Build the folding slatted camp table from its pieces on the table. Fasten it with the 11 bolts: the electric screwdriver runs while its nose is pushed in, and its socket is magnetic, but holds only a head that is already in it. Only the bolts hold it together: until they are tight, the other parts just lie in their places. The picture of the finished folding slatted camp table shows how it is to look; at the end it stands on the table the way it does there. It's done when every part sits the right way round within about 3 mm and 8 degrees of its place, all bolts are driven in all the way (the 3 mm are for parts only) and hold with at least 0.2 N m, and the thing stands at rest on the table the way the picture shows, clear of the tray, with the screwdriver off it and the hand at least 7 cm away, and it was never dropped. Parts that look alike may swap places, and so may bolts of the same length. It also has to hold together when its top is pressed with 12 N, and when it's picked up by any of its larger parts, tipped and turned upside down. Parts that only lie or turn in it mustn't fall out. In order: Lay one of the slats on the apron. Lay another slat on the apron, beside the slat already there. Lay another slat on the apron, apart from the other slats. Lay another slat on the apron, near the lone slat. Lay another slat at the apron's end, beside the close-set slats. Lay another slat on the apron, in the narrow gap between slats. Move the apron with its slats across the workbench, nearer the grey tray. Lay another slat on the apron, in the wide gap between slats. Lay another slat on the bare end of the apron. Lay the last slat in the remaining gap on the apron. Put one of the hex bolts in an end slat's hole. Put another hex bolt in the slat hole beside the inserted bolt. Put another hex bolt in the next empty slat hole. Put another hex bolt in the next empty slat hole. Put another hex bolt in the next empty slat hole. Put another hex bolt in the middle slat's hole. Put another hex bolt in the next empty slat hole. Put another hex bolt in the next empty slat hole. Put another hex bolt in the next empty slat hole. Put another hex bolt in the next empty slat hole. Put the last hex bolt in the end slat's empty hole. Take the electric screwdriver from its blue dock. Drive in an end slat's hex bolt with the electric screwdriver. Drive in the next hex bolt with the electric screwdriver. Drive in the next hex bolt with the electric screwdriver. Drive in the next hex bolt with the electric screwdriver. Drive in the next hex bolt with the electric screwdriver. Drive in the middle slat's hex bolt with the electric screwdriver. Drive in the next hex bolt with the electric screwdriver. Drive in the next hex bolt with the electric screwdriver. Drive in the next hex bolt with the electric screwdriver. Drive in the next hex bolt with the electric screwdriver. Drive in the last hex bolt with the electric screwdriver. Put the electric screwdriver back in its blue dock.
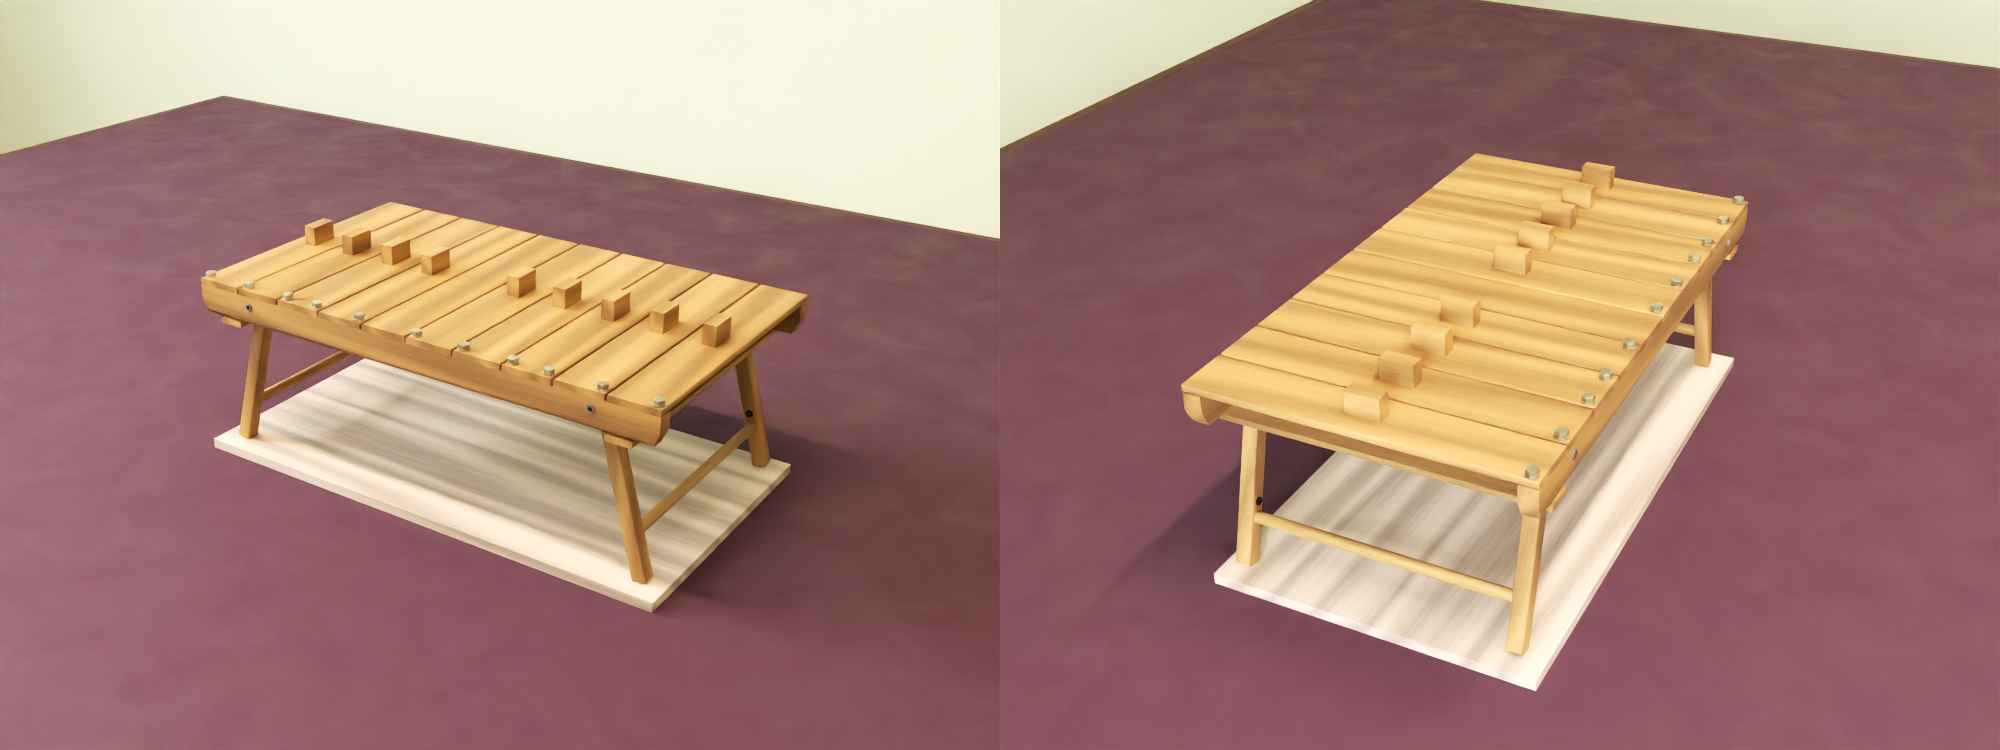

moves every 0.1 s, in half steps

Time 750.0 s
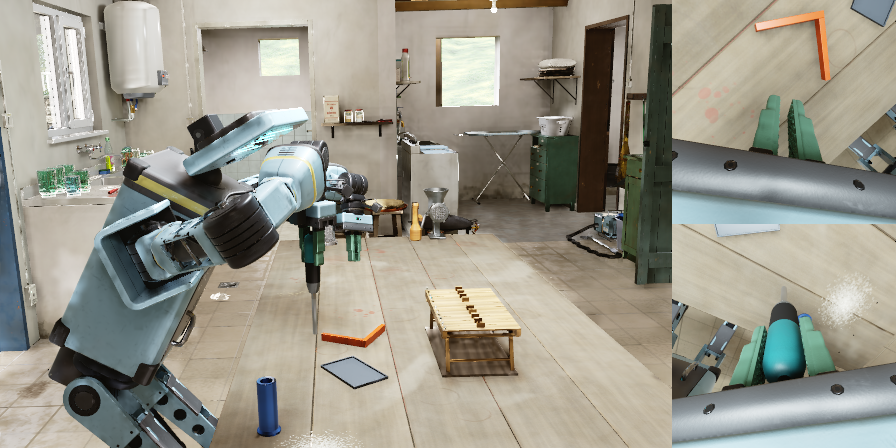C512 R487587575500600499565499424031e460554504 L510618691500594466423478440010e452568761

B529537500
B529538500
B528537500
B528536500
B526534500
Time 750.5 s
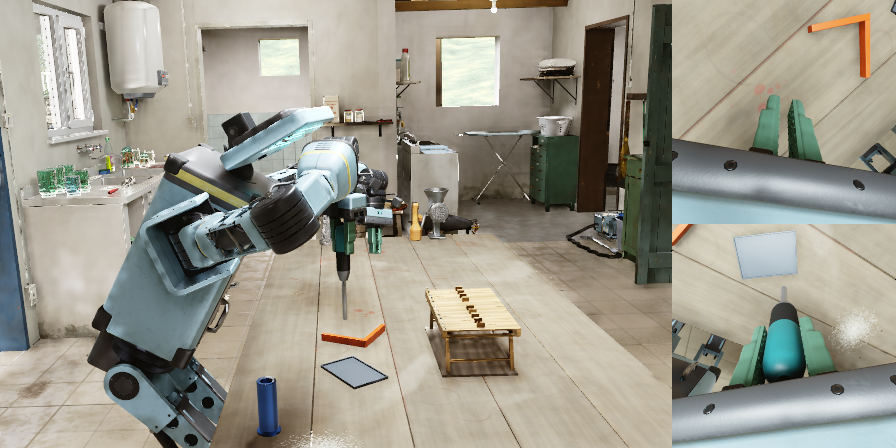C512 R503587596500600499565499424031e476554524 L526618712500594466423478440010e468568781

B525533500
B523531499
B521528499
B519525500
B517521500
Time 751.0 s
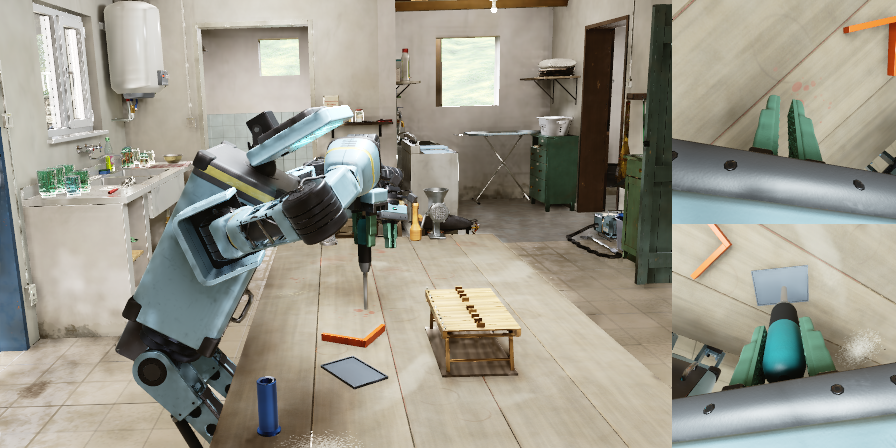C512 R514587611500600499565499424031e489554540 L538618728500594466423478440010e481568798

B514518500
B511514500
B508510500
B504506500
hold
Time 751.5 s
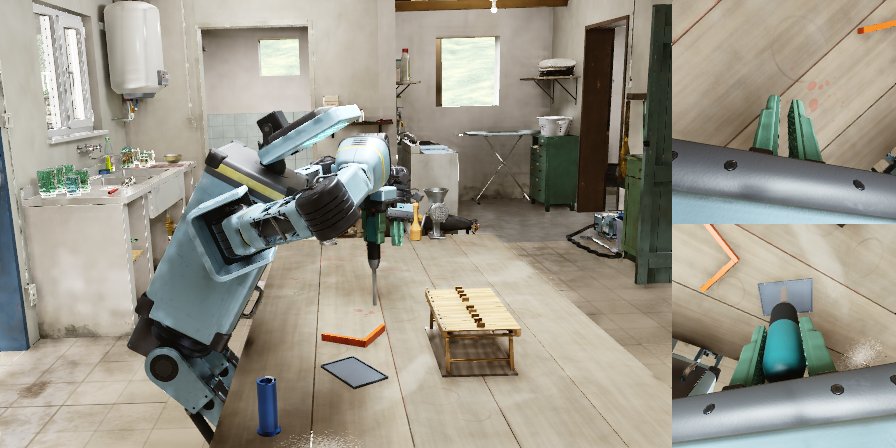C512 R519587617500600499565499424031e494554547 L543618734500594466423478440010e486568805

hold
hold
hold
hold
hold
hold
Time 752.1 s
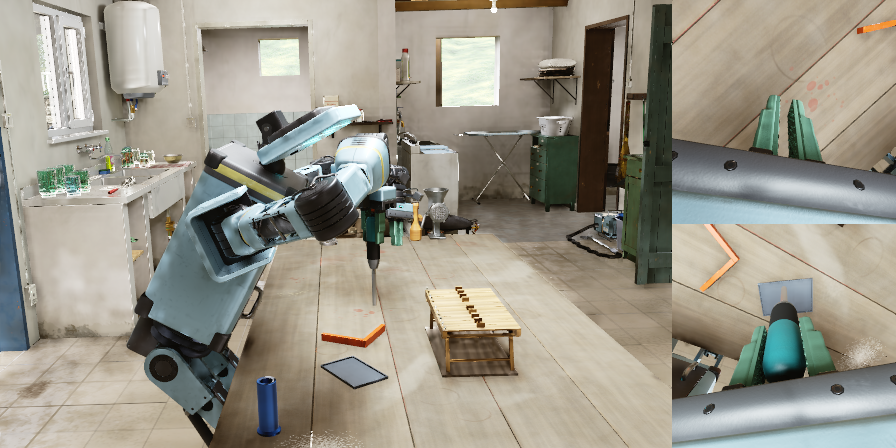C512 R519587617500600499565499424031e494554547 L542618733500594466423478440010e486568805

hold
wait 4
R504500506500504500500
R508500515500512500500
R520500532500524500500
R529498550500534500500
